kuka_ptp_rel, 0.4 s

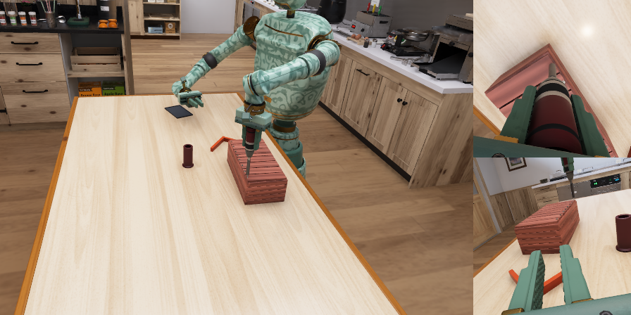R joints 39 43 -53 80 -46 67 -127, 479 -117 910, 9 100 0, 100 -9 0, 18. L joints 107 35 -119 37 -97 99 -12, 622 434 1000, 0 0 -100, 34 -94 -1, 33. Torso joints 326. Base. Camera 1341 1231 1575, -55 -66 -51, -79 60 7

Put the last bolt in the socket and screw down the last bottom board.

L: PTP_REL {A1 0.30, A2 0.80, A3 -0.02, A4 1.34, A5 -0.16, A6 -0.32, A7 0.61}
L: GRIP(0.0)
